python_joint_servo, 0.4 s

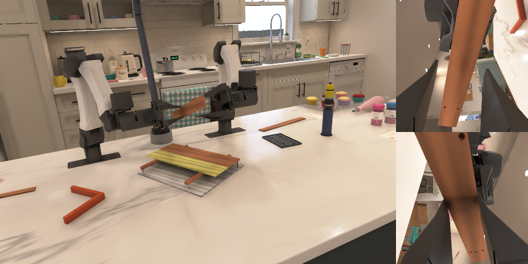R joints 23 3 147 -67 35 77, 312 -12 197, 20 98 8, -34 -1 94, 34. L joints 16 8 129 -46 15 69, 347 39 213, -1 -100 0, 35 0 -94, 53. Camera 1169 -317 412, -88 38 -30, 41 91 -7
right.servo_j([0.408, 0.044, 2.560, -1.170, 0.611, 1.339])
right.gripper.move(0.034)
left.servo_j([0.271, 0.138, 2.250, -0.811, 0.261, 1.207])
left.gripper.move(0.053)

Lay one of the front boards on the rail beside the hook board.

right.gripper.move(0.024)
left.servo_j([0.333, 0.185, 2.230, -0.866, 0.322, 1.241])
